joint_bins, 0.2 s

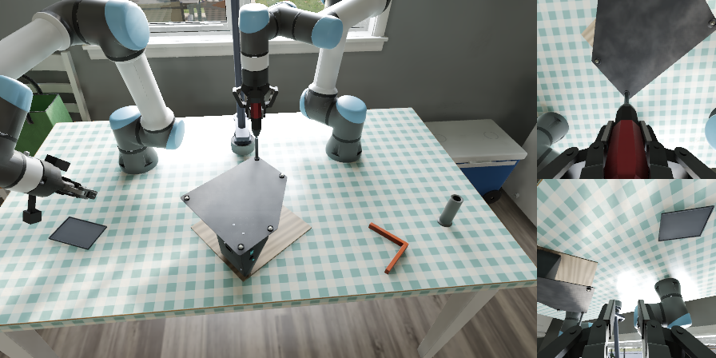R joints -18 14 80 60 83 10, 529 -400 1052, -50 28 -82, -50 -87 1, 29. L joints 43 -11 102 89 89 40, 258 43 1091, -4 0 -100, -6 -100 0, 33. Camera 1165 -8 1638, -74 7 -67, 9 100 1

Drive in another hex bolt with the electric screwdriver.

128 128 128 128 128 128 88 129 127 128 128 129 129 0
